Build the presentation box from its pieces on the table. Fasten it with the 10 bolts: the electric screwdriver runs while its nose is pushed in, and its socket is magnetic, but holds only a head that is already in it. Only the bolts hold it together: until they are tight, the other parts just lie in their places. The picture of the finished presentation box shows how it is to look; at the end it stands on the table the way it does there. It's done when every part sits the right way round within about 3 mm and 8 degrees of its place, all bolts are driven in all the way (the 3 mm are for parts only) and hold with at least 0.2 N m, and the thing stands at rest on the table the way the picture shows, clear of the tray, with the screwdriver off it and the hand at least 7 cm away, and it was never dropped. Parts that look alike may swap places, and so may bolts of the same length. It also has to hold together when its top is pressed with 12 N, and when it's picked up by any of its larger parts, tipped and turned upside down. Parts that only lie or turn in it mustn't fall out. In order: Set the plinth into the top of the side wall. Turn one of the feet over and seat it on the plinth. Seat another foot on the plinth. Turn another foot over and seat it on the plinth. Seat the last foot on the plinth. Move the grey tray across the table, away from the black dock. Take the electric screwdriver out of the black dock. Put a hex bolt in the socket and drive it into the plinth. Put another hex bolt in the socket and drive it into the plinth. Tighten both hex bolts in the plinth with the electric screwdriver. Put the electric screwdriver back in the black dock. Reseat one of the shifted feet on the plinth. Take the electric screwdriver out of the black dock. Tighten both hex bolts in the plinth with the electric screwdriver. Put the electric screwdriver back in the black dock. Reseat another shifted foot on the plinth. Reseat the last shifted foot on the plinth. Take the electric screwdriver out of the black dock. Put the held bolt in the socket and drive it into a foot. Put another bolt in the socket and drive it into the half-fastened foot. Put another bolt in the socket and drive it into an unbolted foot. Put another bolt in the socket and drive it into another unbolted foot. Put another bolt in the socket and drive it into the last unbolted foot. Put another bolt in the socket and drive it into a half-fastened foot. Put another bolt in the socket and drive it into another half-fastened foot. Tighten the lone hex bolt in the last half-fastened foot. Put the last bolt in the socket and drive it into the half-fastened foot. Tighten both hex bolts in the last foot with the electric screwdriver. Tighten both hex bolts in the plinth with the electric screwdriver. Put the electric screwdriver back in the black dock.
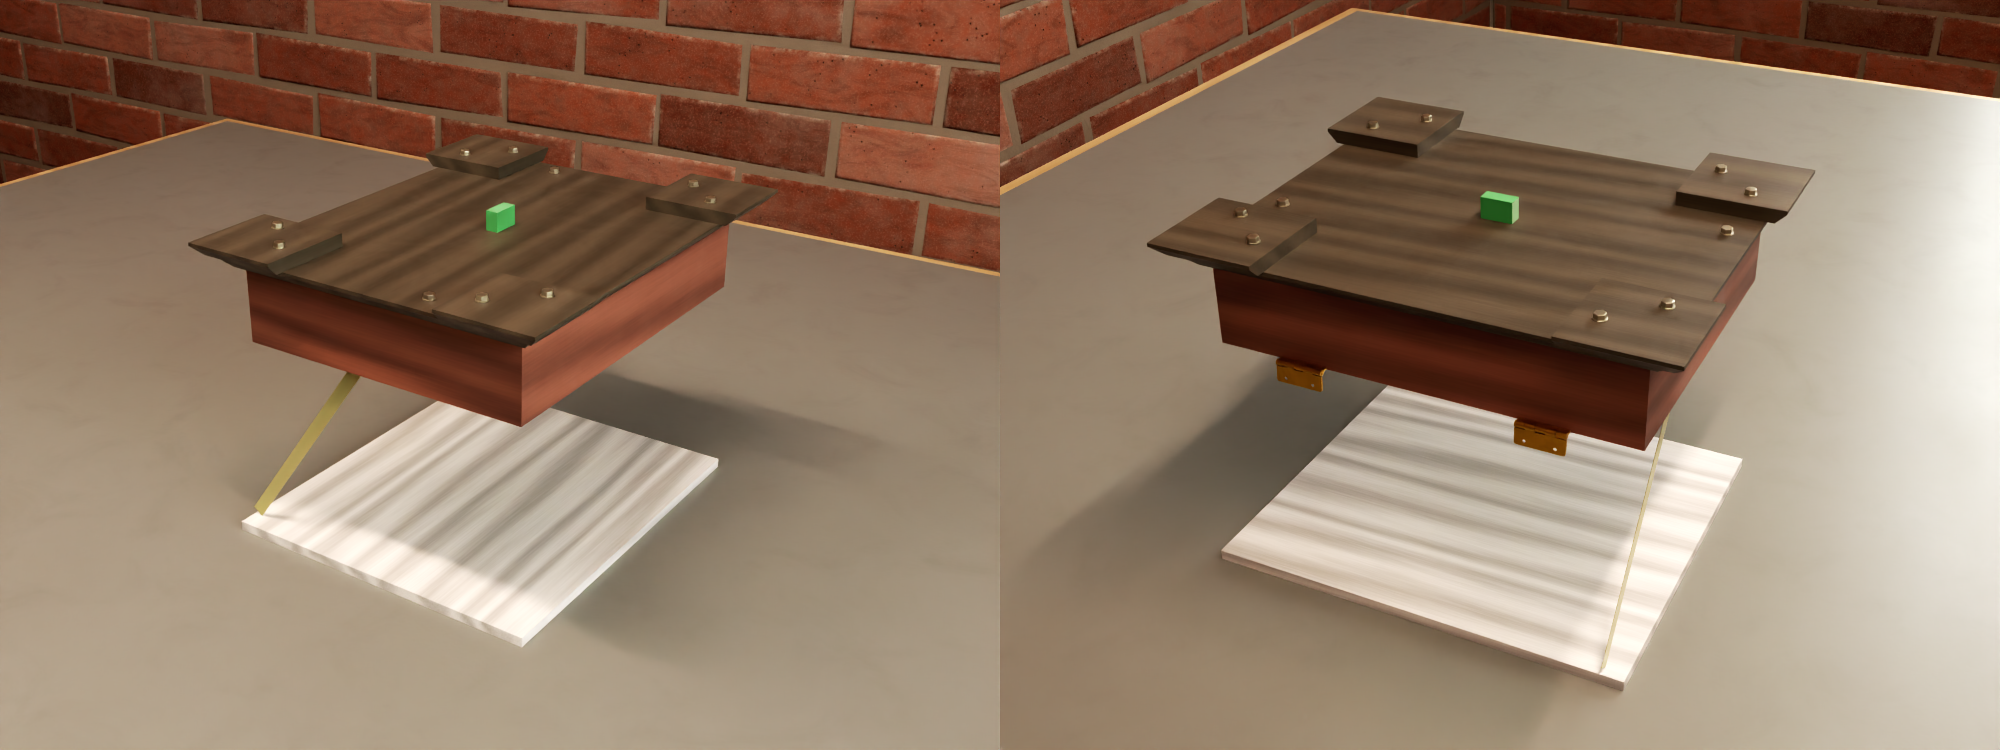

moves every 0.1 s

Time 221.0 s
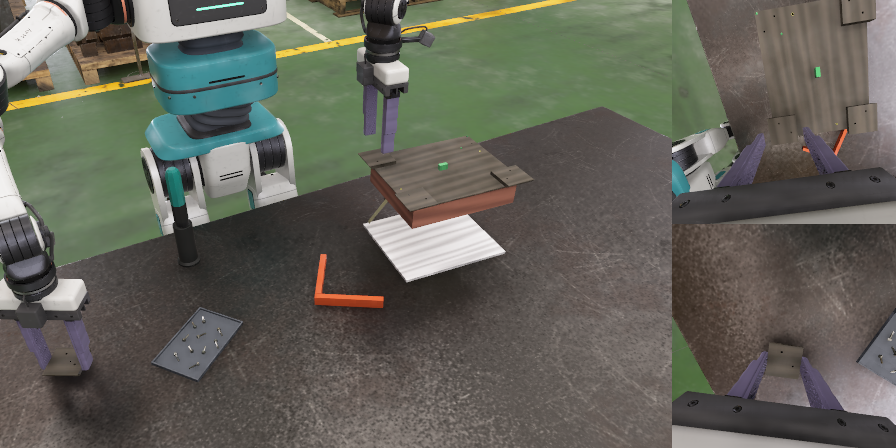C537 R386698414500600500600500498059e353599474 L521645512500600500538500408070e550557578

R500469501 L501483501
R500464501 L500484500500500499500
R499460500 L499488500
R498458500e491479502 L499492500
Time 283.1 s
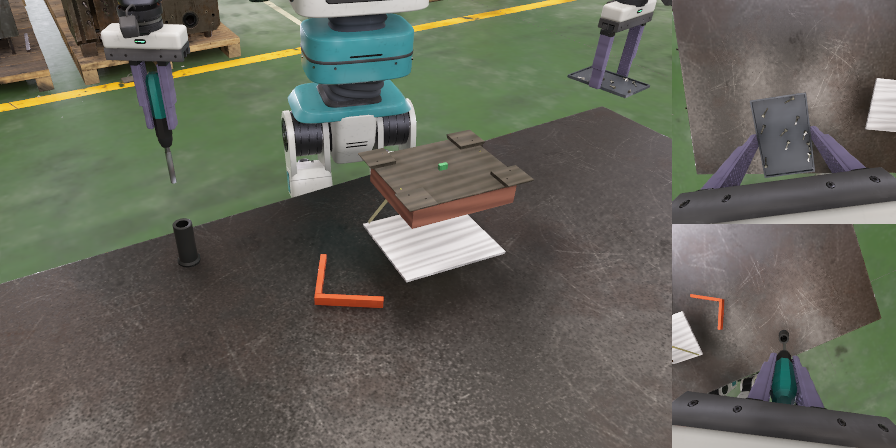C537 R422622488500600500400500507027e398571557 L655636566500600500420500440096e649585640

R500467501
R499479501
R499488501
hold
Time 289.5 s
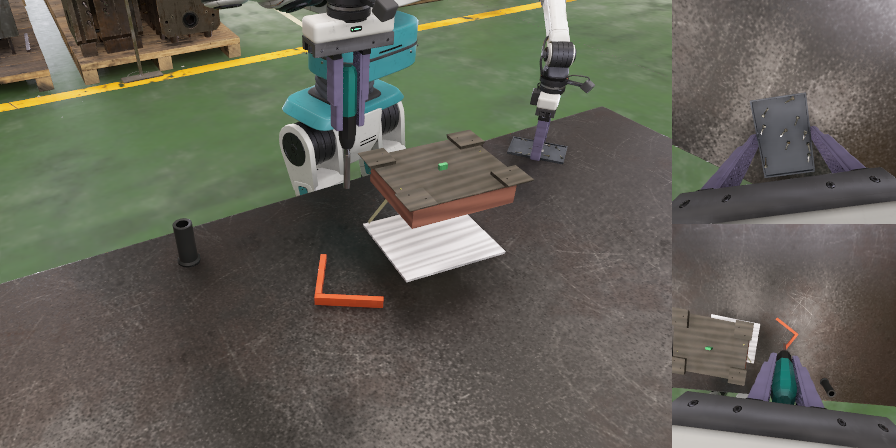C537 R505612463500600500410500456027e452567511 L638702605500600500460500408096e640601671

hold
hold
hold
hold
L500498500
L500499500
L500500499
L501501499
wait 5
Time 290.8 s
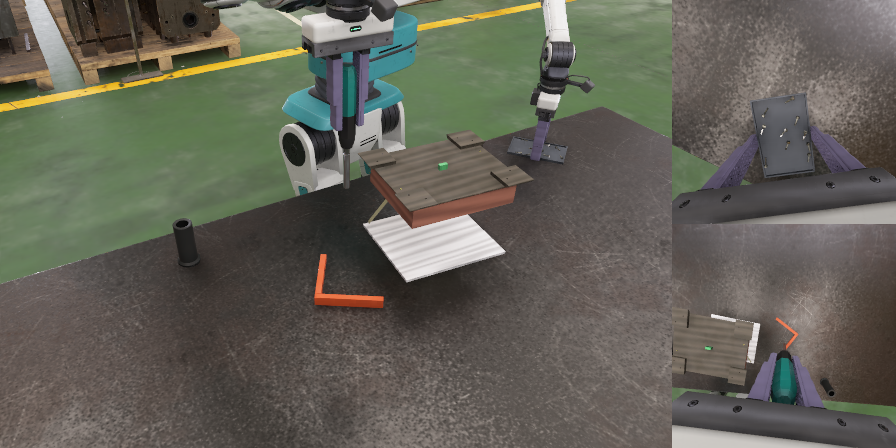C537 R504612463500600500410500456027e452567511 L638702604500600500460500408096e640601671

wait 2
L501501500
hold
L500500500500500500516
L500503500
hold
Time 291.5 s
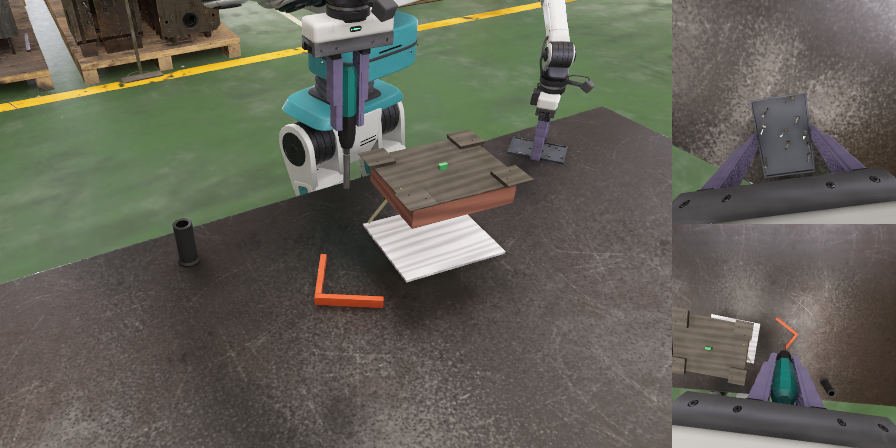C537 R504612463500600500410500456027e452567511 L638702604500600500460500408096e640601671

hold
hold
L500498501
L499493501
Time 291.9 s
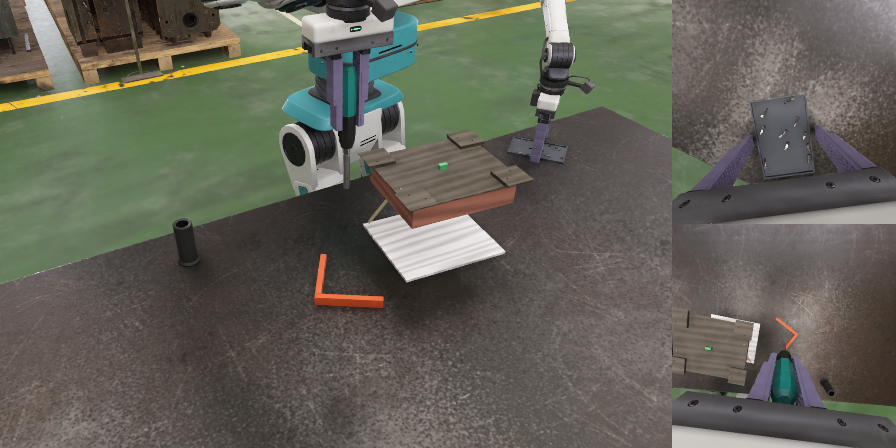C537 R504612463500600500410500456027e452567511 L638702604500600500460500408112e640601671

L500485500
L500480500
L500478500
L499478501
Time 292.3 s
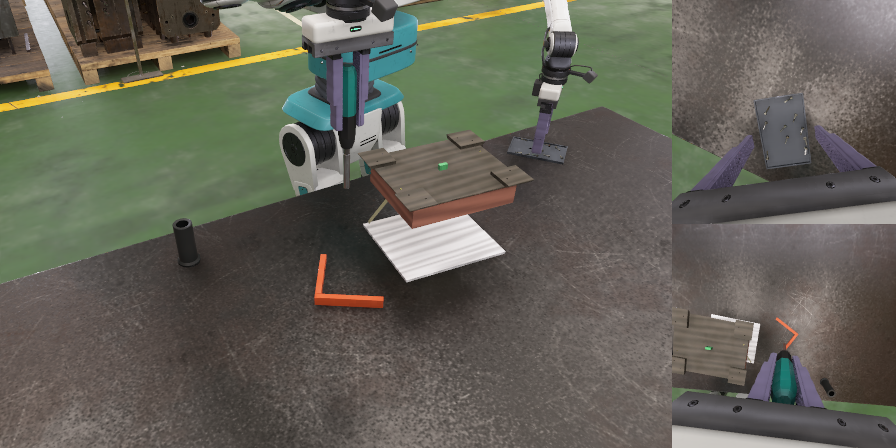C537 R504612463500600500410500456027e452567511 L638694604500600500460500408112e640598674

L500481500
L500486500e501492501
L501492500
hold
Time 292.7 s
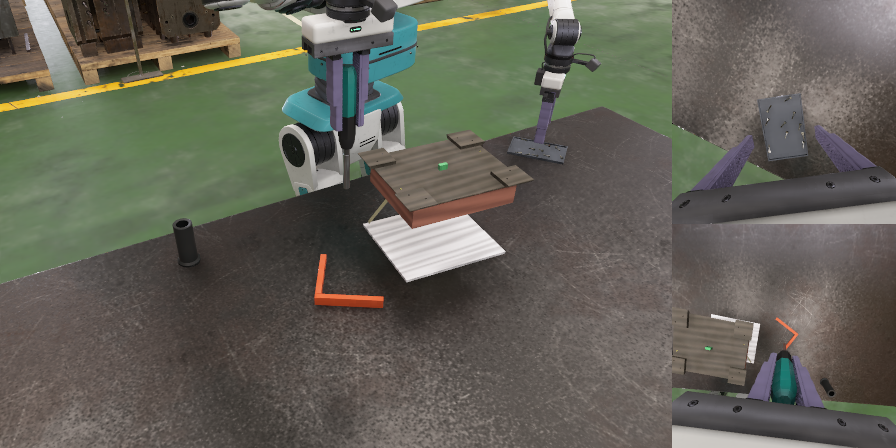C537 R504612463500600500410500456027e452568511 L638688604500600500460500408112e640595675

hold
hold
hold
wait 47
R502499502
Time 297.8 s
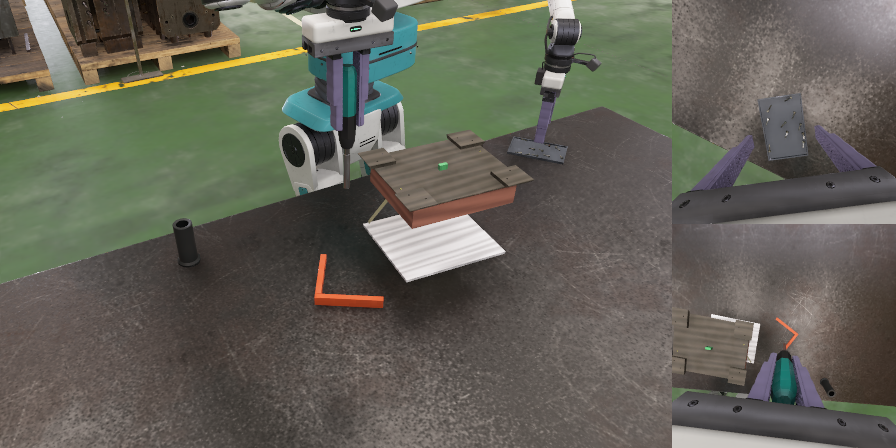C537 R505612463500600500410500456027e452568511 L638688604500600500460500408112e640595675

R505499505500498500500
R510499509500496500500
R517499515500495500500
R524499521500493500500
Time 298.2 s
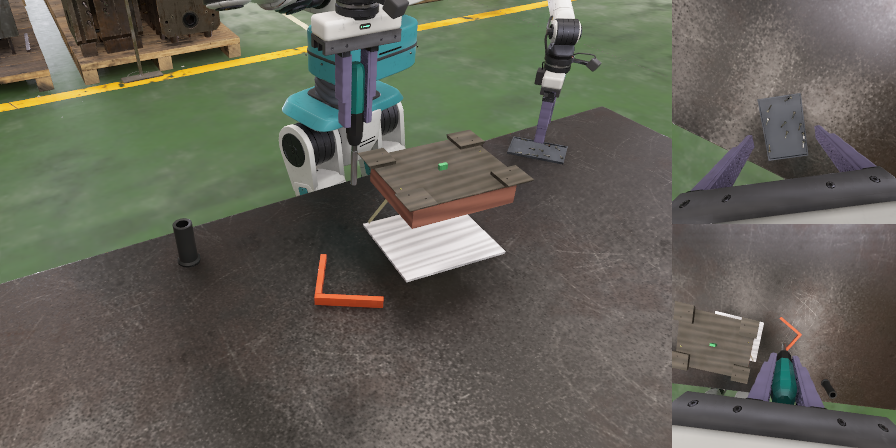C537 R509612467500600500412500452027e453568511 L638688604500600500460500408112e640595675

R529499524500490500500
R531500525500489500500
R531503525500490500500
R528505523501491499500
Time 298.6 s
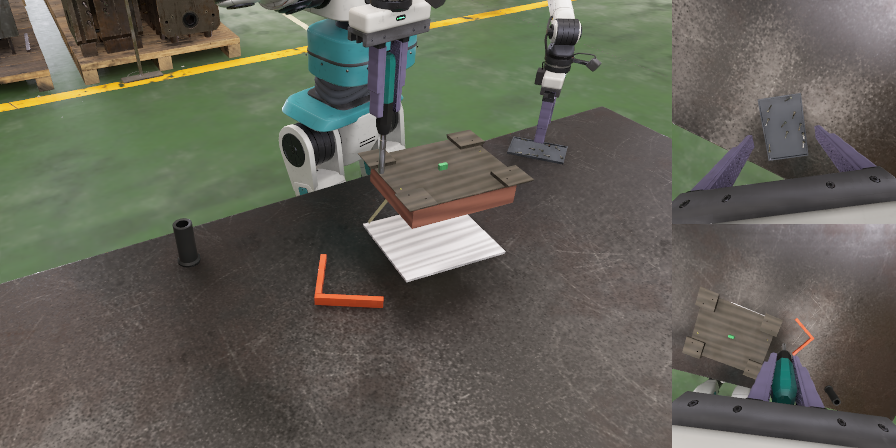C537 R522612478500600499421499439027e458567510 L638688604500600500460500408112e640595675

R524505519501492499500
R517505514500495500500e508496499
R510504509500497500500
R504502505
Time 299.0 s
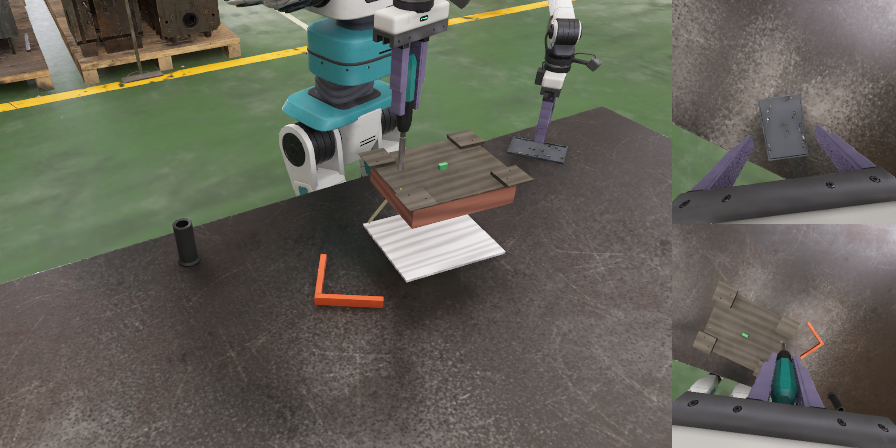C537 R530615484500600500426500432027e462566509 L638688604500600500460500408112e640594675

hold
hold
hold
hold
R500499500
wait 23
L500500500500500500460
L498501501500502500460
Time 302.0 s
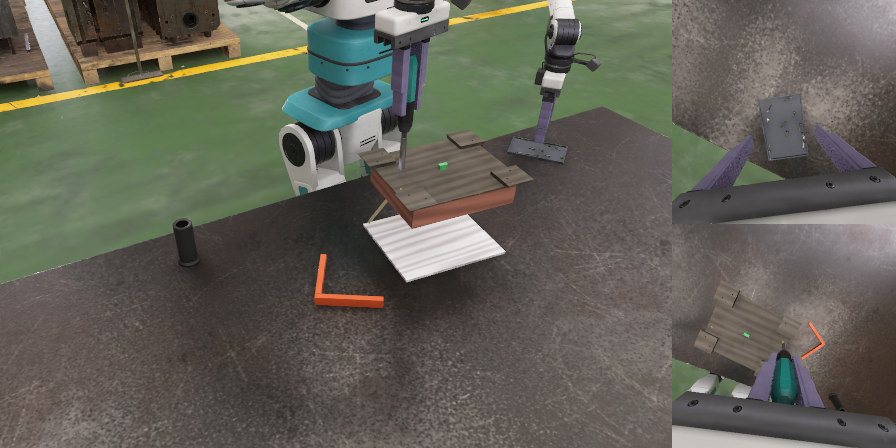C537 R531615485500600500426500432027e462566509 L638688604500600500460500408112e640594675

L496502503500506500460
L492505506500513500500
L488509509500520500460
L487511510500523500460
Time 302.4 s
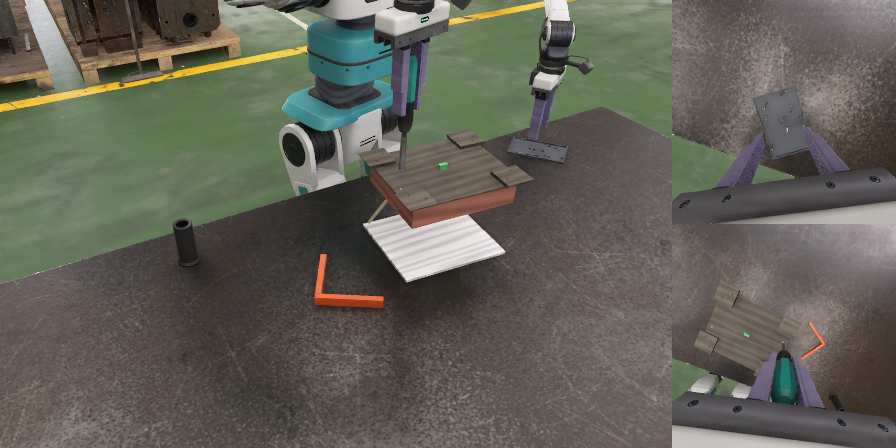C537 R531615485500600500426500432027e462566509 L635690607500600500443500418072e640595676

L486512509500523500460
L489511507500517500460
L494510504500510500460
L497506502
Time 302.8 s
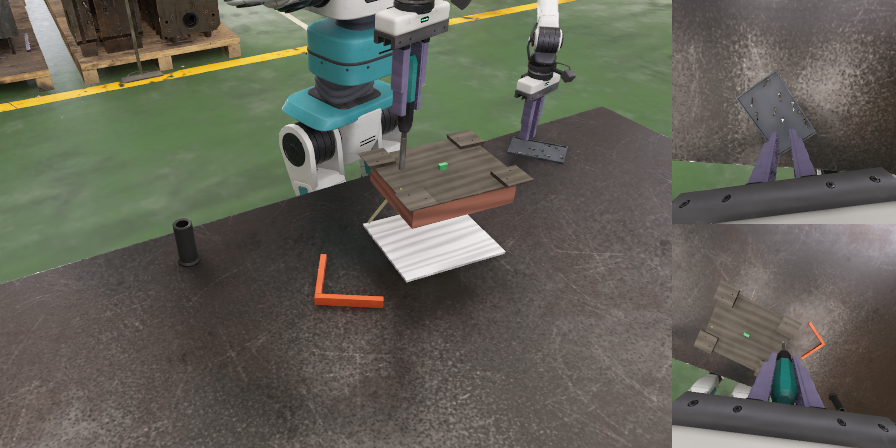C537 R531615485500600500426500432027e462566509 L630695610500600500424500436009e639597677

L500502500500501500500
L500500500
hold
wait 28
L501502499
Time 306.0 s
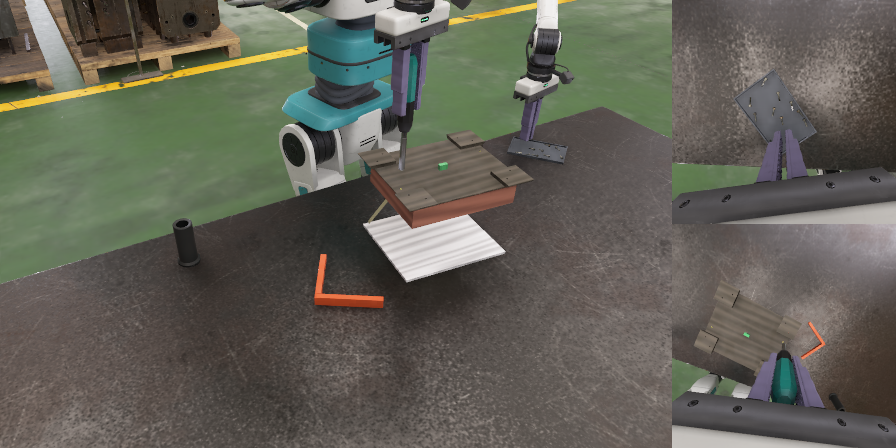C537 R531615485500600500426500432027e462566509 L630696610500600500423500436007e639597677

L502504497500499500500
L504505496500498500500
L506507495
L505508495500499500500
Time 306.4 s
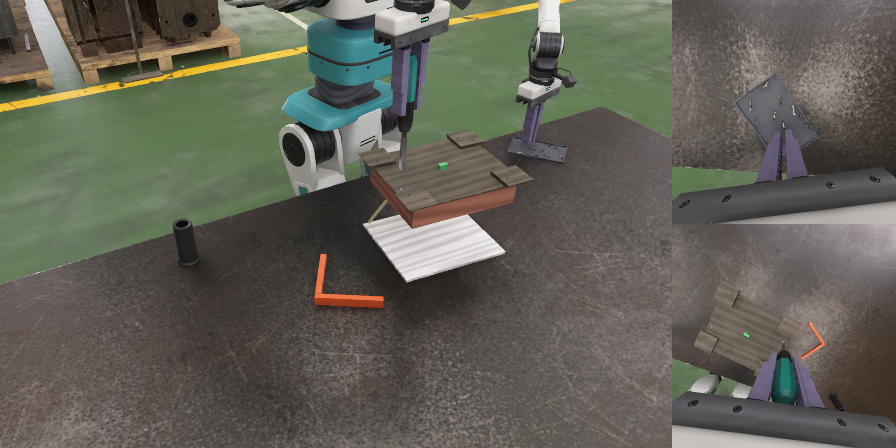C537 R531615485500600500426500432027e462566509 L632698608500600500424500435007e639598675

L504507495500498500500
L502507497
L501507499
L500505501
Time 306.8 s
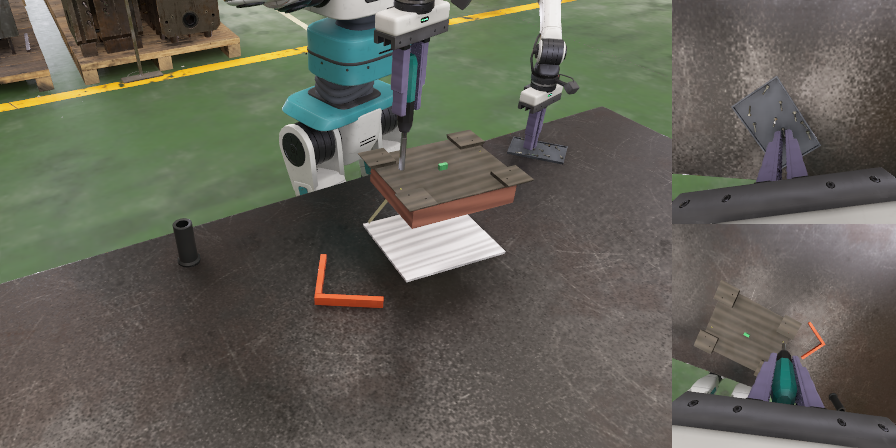C537 R531615485500600500426500432027e462566509 L633701607500600501425500433007e640600673

L499504501
hold
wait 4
L499502501500500500493
hold
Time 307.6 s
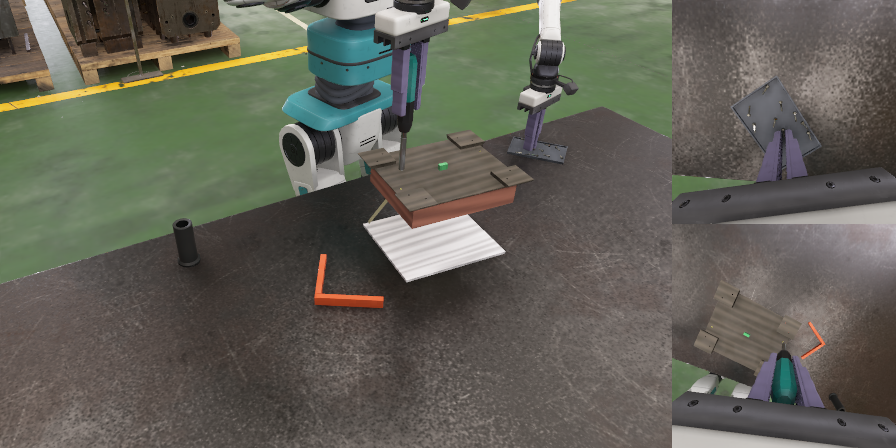C537 R530615485500600500426500432027e462566509 L633702607500600500425500433007e640600673

hold
L499502501500500501500
hold
hold
hold
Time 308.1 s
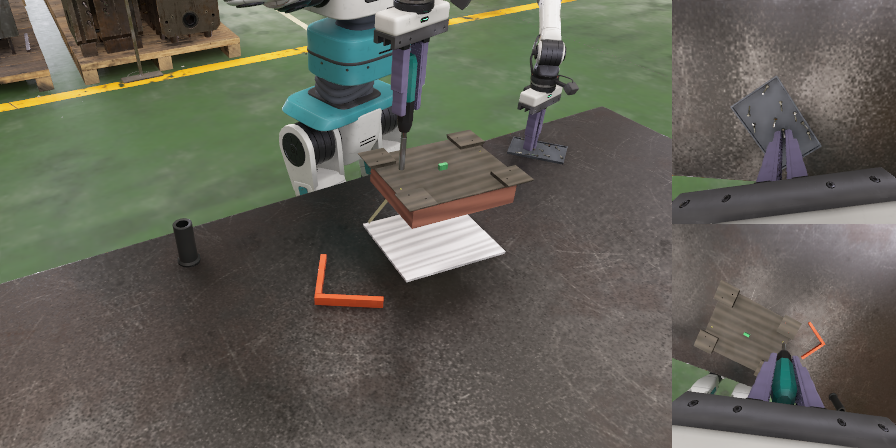C537 R530615485500600500426500432027e462566509 L633702607500600500425500433007e639600673

hold
hold
hold
L500501501
L499499501
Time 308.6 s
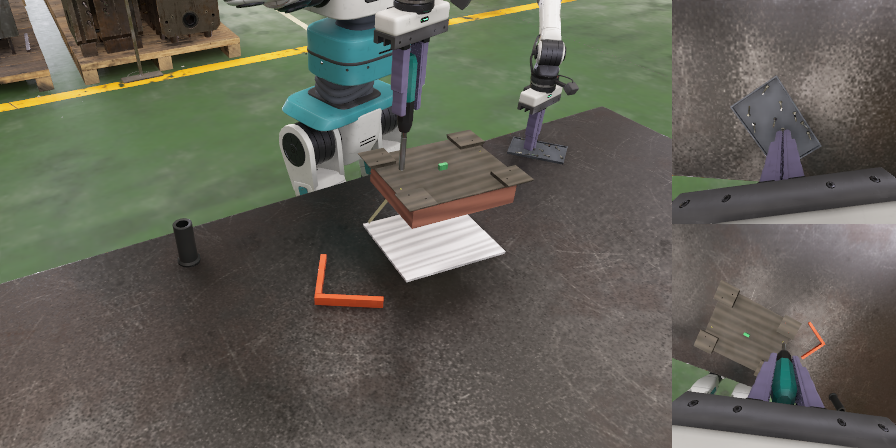C537 R531615485500600500426500432027e462566509 L633702607500600500425500434002e639600673

L499496501
L500490500
L499485499500501500500
L496483496498504502500
